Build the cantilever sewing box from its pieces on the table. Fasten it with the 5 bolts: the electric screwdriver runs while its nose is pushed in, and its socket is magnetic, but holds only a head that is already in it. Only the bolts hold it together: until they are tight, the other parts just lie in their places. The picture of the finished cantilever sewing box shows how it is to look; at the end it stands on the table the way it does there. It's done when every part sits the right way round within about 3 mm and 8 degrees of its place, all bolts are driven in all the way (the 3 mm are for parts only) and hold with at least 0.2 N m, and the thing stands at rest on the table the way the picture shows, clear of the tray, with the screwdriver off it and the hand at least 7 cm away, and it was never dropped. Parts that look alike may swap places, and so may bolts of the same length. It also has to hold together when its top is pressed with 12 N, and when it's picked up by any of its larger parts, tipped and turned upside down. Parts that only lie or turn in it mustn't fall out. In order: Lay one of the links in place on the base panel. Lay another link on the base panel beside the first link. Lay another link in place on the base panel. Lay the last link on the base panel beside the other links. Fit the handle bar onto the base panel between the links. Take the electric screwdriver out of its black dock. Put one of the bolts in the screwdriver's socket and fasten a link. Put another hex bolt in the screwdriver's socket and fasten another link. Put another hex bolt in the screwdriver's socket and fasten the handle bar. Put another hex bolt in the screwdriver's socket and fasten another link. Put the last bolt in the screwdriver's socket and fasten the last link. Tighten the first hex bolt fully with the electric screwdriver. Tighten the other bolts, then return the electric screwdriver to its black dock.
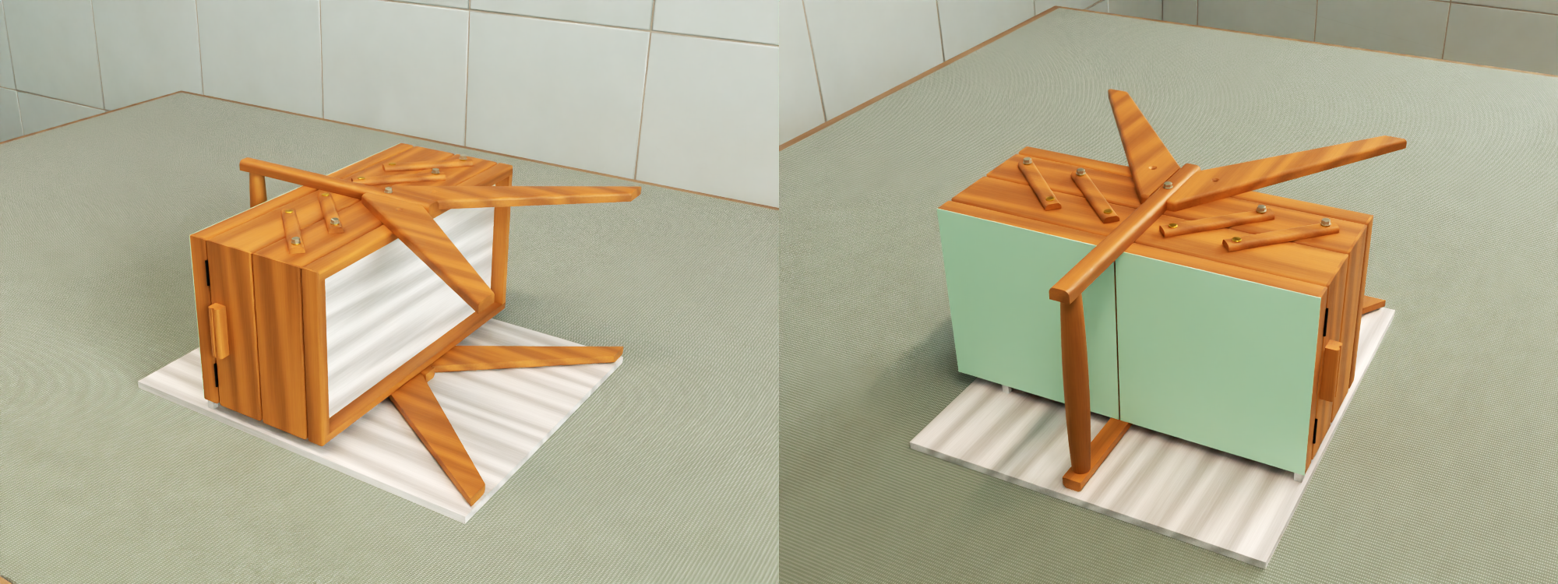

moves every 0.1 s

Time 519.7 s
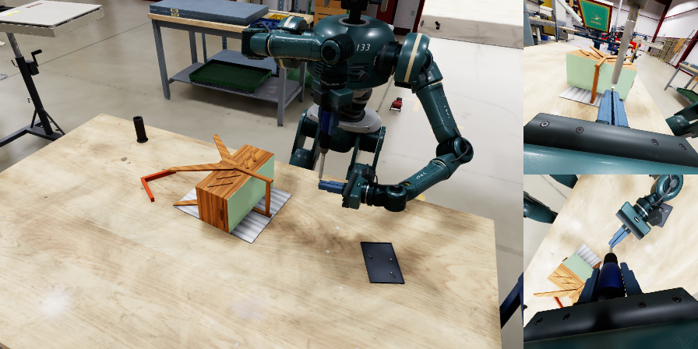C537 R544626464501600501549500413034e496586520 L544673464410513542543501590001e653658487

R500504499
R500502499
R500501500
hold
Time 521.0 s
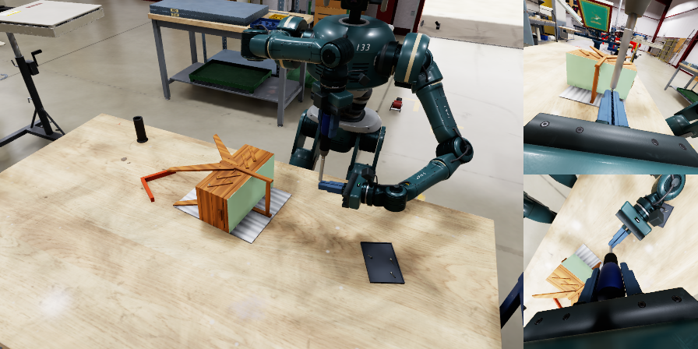C537 R544628464501600501549500413034e496587519 L544674464410513542543501590001e653658487

R499501500
R500500499
R501500498
R502500499
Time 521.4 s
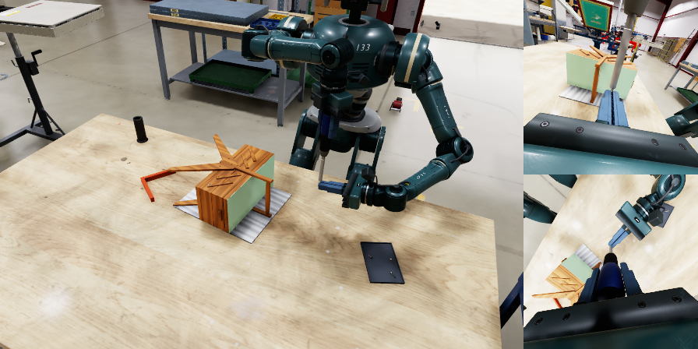C537 R545628464501600501549501413034e496587519 L544674464410513542543501590001e653658487

R501500501
R501500502
R499500502
R499500501500502500500
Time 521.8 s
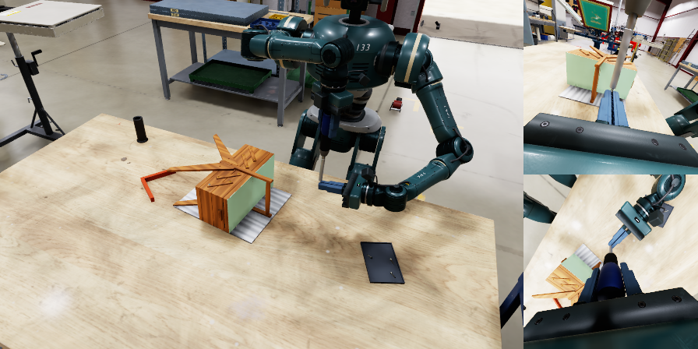C537 R545628464501600500549500413034e496587519 L544674464410513543543501590001e653658487

R499500500500509500500
R500500500501516500500
R500500500500519500500
R500500500500519500500
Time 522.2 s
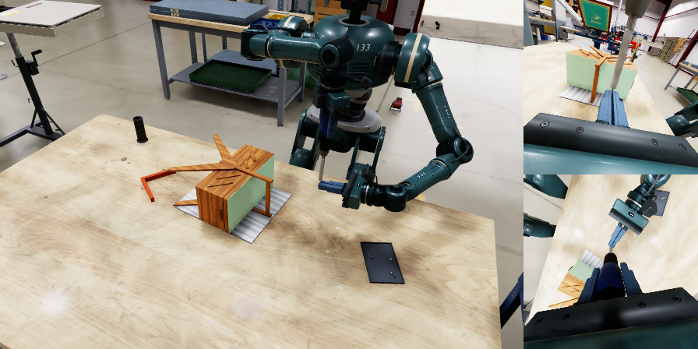C537 R545628464501600501527500404034e496586520 L544674464410513543543501590001e653658487

R500499500500519500500
R500500500500519500500
R500500500500519500500
R500500500500519500500
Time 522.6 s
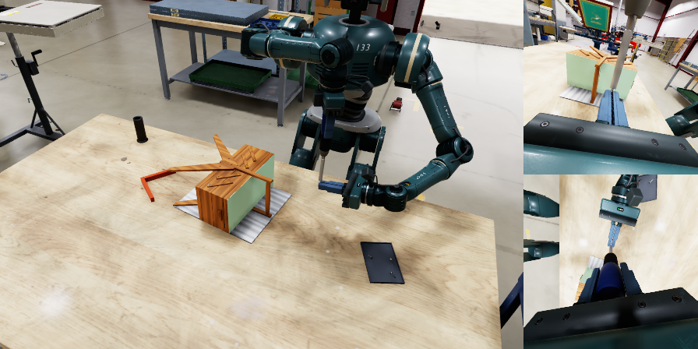C537 R545628464501600501498501400034e496586520 L544673464410513542543501590001e653658487

R500500500500518500500
R500499501500518500500
R500499501500519500500
R500500500500519500500
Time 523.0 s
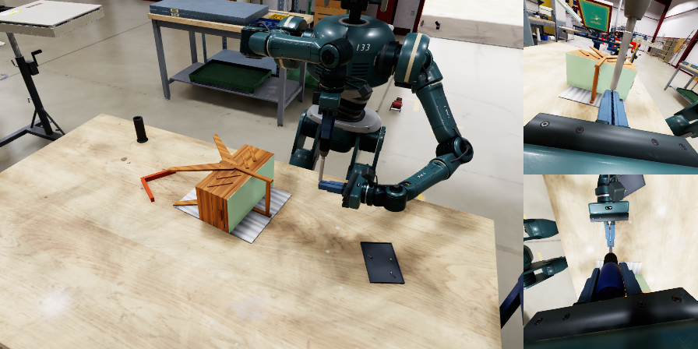C537 R545628465501600500469501405034e496585520 L544673464410513543543501590001e653658487

R500501500500519500500 L500500500
R500501500500519500500
R500501500500519500500
R500500500500517500500
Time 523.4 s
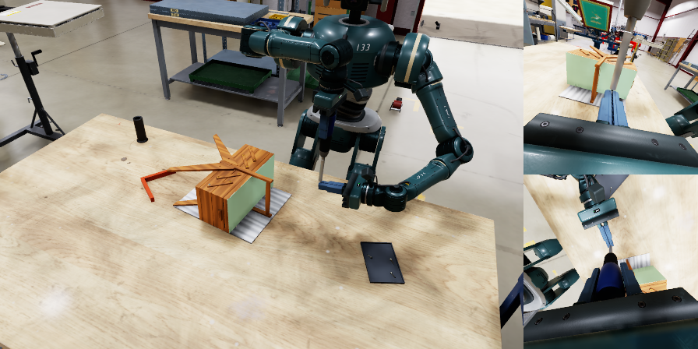C537 R545628465501600500443501418034e496584520 L544674464410513543543500590001e653658487

R500500500500510501500
hold
hold
hold
Re498509498
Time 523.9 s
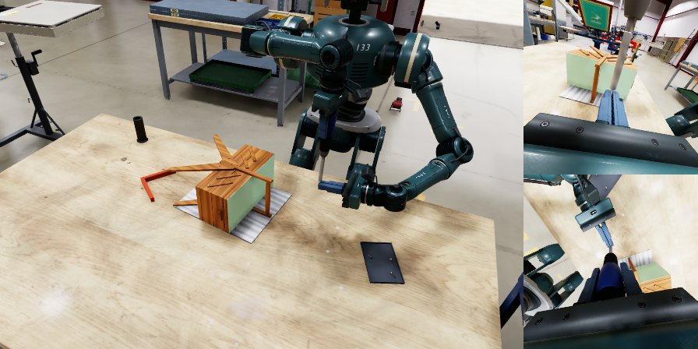C537 R545628465501600500439501421034e496584520 L544674464410513542543500590001e653658487

hold
R500501500
hold
hold
hold
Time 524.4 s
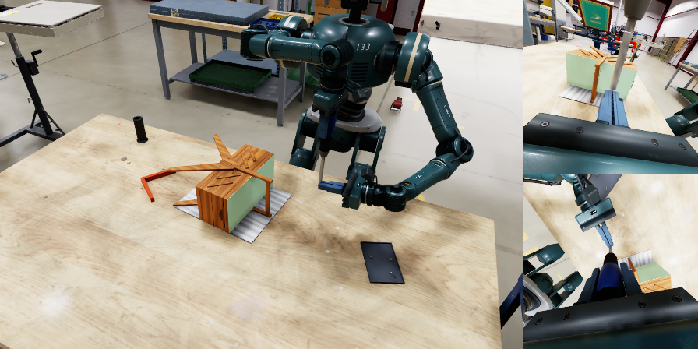C537 R545628465501600500439501421034e496586520 L544674464410513542543501590001e652658487

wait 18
L500499500500501501514
L500499500500501501508
L500500500500500500500
hold
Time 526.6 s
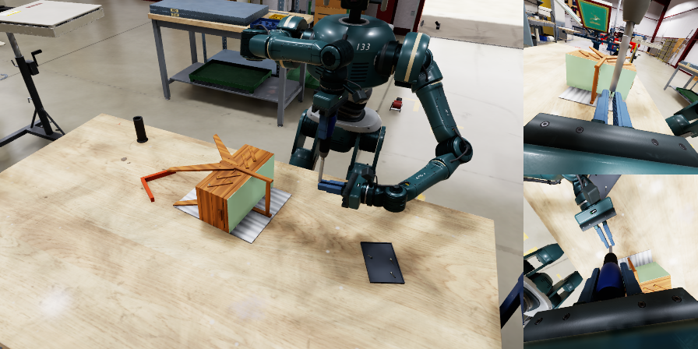C537 R545629465500600500439500421034e496586520 L544673464411512543543501590009e652658487

L501501501
L508500497
L516498492
R493495501499497500500 L522501487497501497500
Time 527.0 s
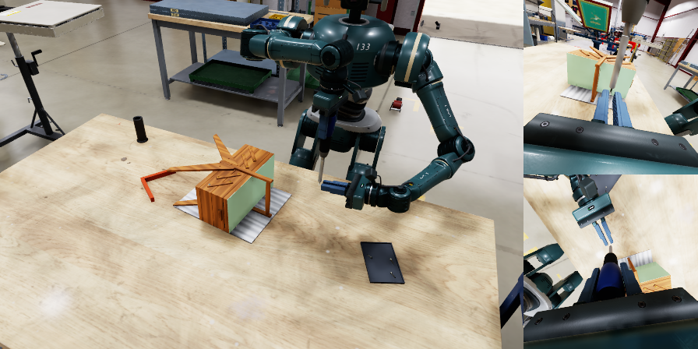C537 R545629465501600500439500421034e496586520 L548673463411513543543501590009e654657487

R483491503499493500500 L525505483493504493500
R471485504500489499500 L522508481490505490500
R464481505501485499500 L518512482489506489500
R461479505500483500500 L516513481489506488500
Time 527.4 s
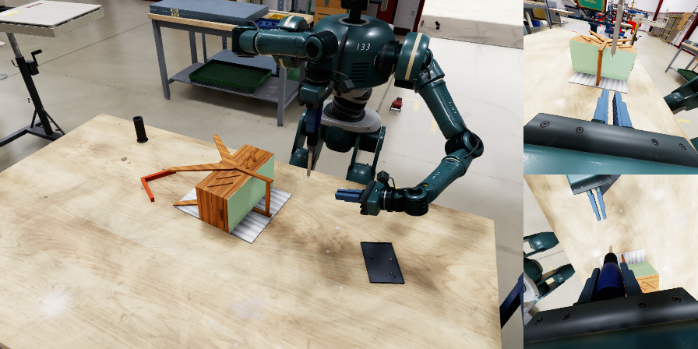C537 R533623466502600500453501412034e488585524 L558676455416530546550507586009e656651483

R460479505500482500500e481490516 L515512480489506488500
R460481505500482500500e482486518 L515511480489506488500
R459483504500482500500e483486518 L515511480489506488500
R459486505500482500500e484487518 L516512480488506489500
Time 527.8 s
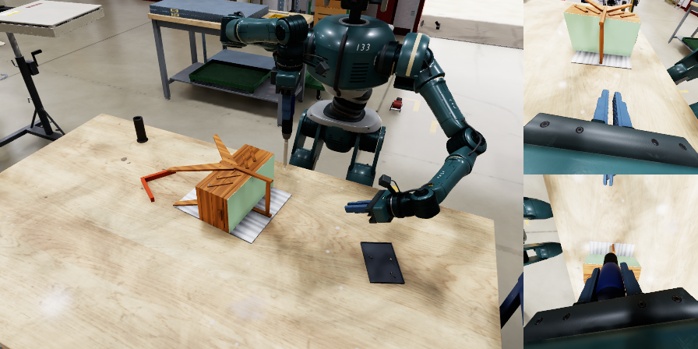C537 R515615468502600500479500402034e480580531 L564682446428552546559510580009e653645477

R459491505500482500500 L517513480488506489500
R459495505499482500500 L517512479488506488500
R458500506500482500500 L517510479489506488500
R458504506500482501500 L517510480489505488500
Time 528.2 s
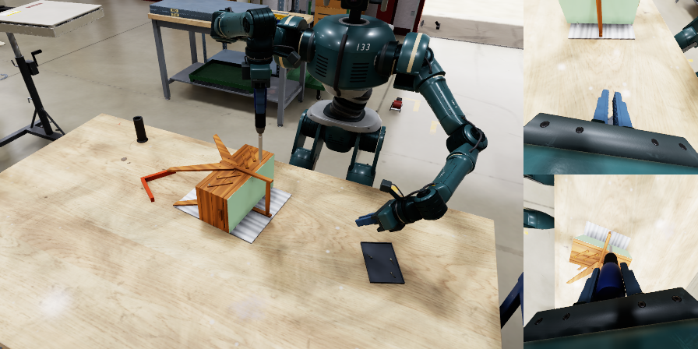C537 R497613470502600500506500400034e472580538 L572687437443571542568513572009e649640473

R458507505500482501500 L517510480488505488500
R458509505500481500500 L517510479488506488500
R458512505500482500500 L517510479489506488500
R460514504500483500500 L517510479489506488500
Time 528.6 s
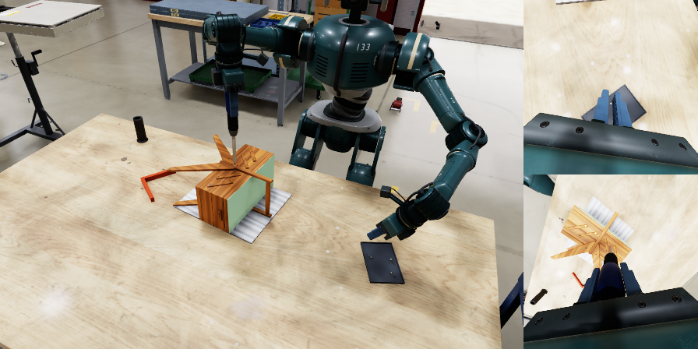C537 R478618473501600500534500406034e465584543 L580691427461586532577511563009e646636470

R463515503500484500500 L518509480488506489500
R475517502500488500500 L518509480488506489500
R489516501 L517510479488506488500
R498510501 L517509478488506488500
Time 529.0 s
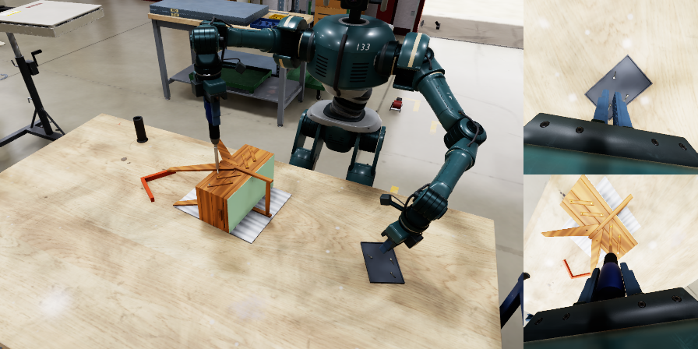C537 R466625473502600501549500413034e462589546 L588696418480596518584507554009e643633468

L518509478489505488500
L518509479489505489500
R500499500500499500500 L516511480490505490500
L510514486493504493500
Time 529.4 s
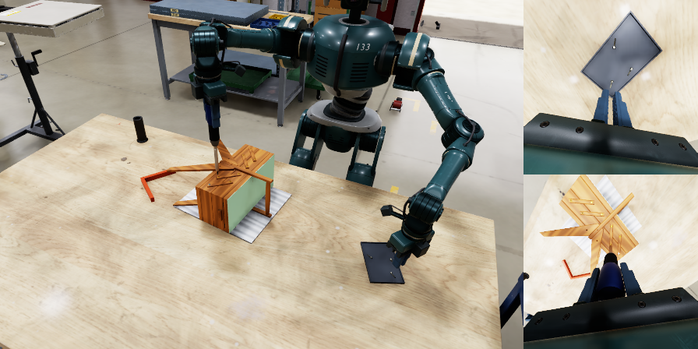C537 R466626474501600501550500413034e462589546 L595700409497600504589501546009e640632467

L503516494
L501512499499500499500
hold
hold
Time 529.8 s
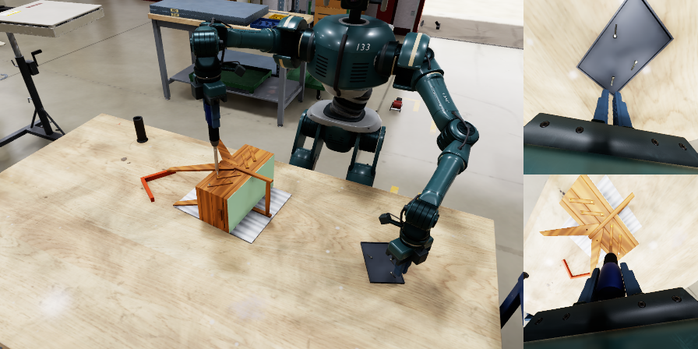C537 R466626474501600501550500413034e462589546 L596705407500600501589499545009e638633467

hold
hold
hold
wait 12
R502500500
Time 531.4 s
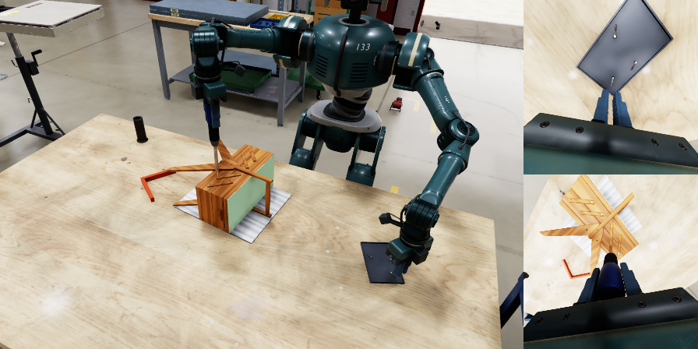C537 R466626474501600501550500413034e462589546 L596705407500600501589499545009e638633467

R503503500500501501500
R503504500
R501504501
R500502501
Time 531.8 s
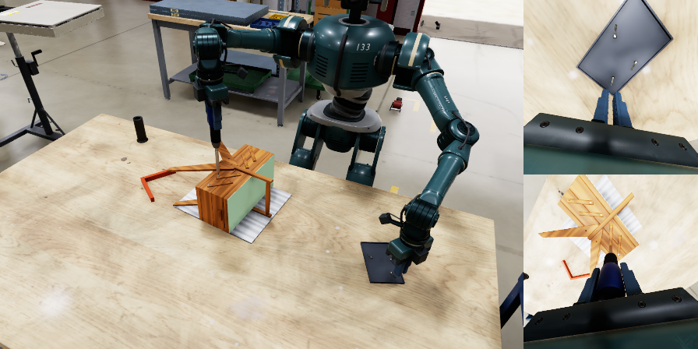C537 R467628474501600501549500413034e461590546 L596705407500600501589499545009e638633467

R500501500
hold
R500500500
R500500500
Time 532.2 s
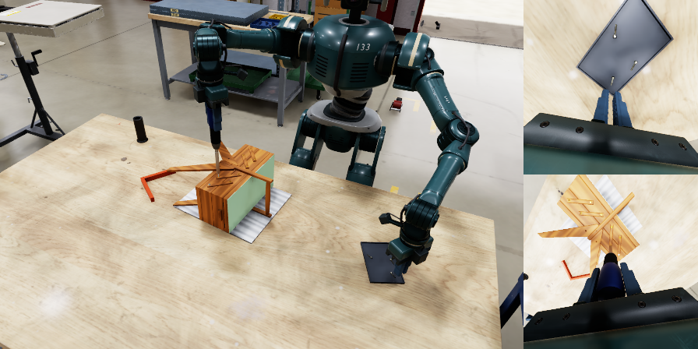C537 R467629473501600501549500413034e461590546 L596705407500600501589499545009e638633467

R501500500
hold
R501500501
hold
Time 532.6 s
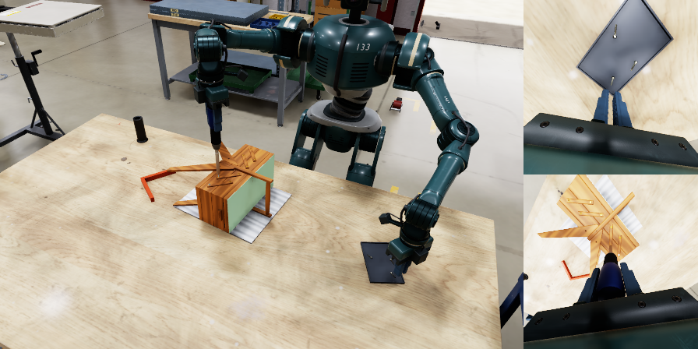C537 R467629474500600501549500413034e461590546 L596705407500600501589499545009e638633467

R499500501
R499500501
R499500500
R500500499
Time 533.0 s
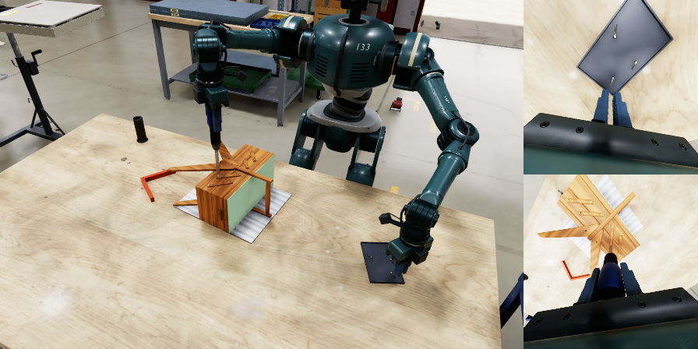C537 R467630474501600501549500413034e461591546 L596705407500600501589499545009e638633467

hold
R501500499
R501500500
hold
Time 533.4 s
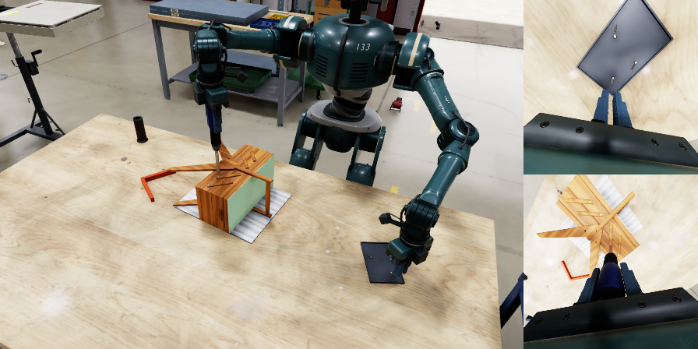C537 R467630473501600501549500413034e461591546 L596705407500600501589499545009e638633467

R500499501
hold
hold
Re499513497
